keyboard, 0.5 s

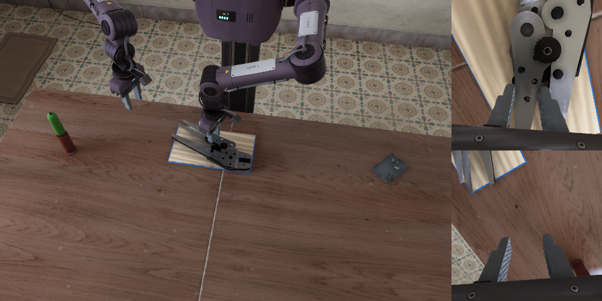R -288 911 842, 0 100 0, -52 0 -85, 38. L -32 1099 849, 0 100 0, -55 0 -83, 28. Base. Camera 1170, 1 81 58, 100 -1 0

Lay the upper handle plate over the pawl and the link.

L> a1 f3 w2 x28
